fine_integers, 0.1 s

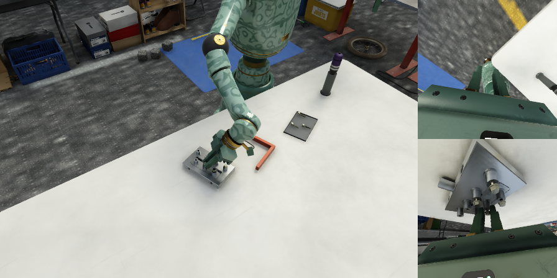R 313 -728 53, -39 -46 -80, 78 -62 -2, 13. L 400 361 267, 0 0 -100, 30 -95 -1, 24. Base. Camera 758 -1227 911, -45 51 -74, 75 66 0
31285,-72843,5323,24773,12128,-8450,1341,39985,36064,26668,-31009,-4716,36,2415,0,0,0

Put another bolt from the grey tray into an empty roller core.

31311,-72856,5100,24772,12125,-8439,41,39995,36078,26656,-31010,-4716,40,2415,2,4,0
